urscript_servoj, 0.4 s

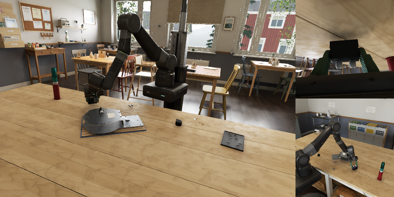R joints 11 64 84 -47 59 142, 527 -279 808, -33 -58 -74, 88 -48 -1, 56. Torso joints 463. Base. Camera 1258 608 1227, -80 -50 -34, -55 84 5
servoj([0.1925, 1.1092, 1.4579, -0.8232, 1.0316, 2.4779])
rq_move(126)
set_torso([0.463])
set_base([0.000, 0.000, 0.0000])

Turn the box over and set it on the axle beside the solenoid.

servoj([0.1281, 1.0441, 1.5337, -0.9081, 1.0234, 2.2011])
rq_move(149)
